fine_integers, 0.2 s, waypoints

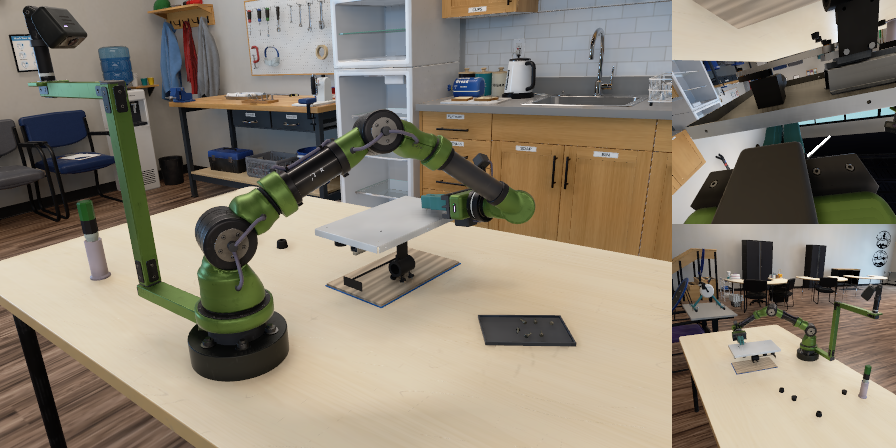R 488 -88 923, 17 98 -13, -98 17 5, 6. Camera -481 -666 1258, 71 63 -32, 65 -76 -6
48785,-8786,92259,-11431,14262,10609,640

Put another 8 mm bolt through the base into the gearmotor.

48784,-8784,92261,-11432,14262,10609,645
